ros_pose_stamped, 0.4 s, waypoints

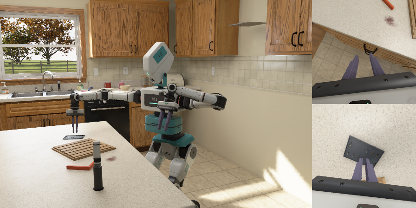R 502 -500 54, 14 11 -98, -82 57 -5, 11. L 419 268 171, 42 0 -91, 0 -100 0, 40. Base. Camera 1758 1255 594, -78 -60 -16, -61 79 -1
right_pose: {position: {x: 0.5018, y: -0.5003, z: 0.0536}, orientation: {x: -0.463, y: 0.882, z: 0.016, w: 0.089}}
right_gripper: {position: 0.0111}
left_pose: {position: {x: 0.4188, y: 0.2683, z: 0.1708}, orientation: {x: 0.976, y: -0.002, z: 0.217, w: 0.001}}
left_gripper: {position: 0.0396}
base: {forward: 0.0000, left: 0.0000, turn_left: 0.000}

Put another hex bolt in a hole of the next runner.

right_pose: {position: {x: 0.4757, y: -0.5257, z: 0.0390}, orientation: {x: -0.340, y: 0.939, z: 0.017, w: 0.042}}
left_pose: {position: {x: 0.4189, y: 0.2680, z: 0.1709}, orientation: {x: 0.976, y: -0.002, z: 0.217, w: 0.001}}
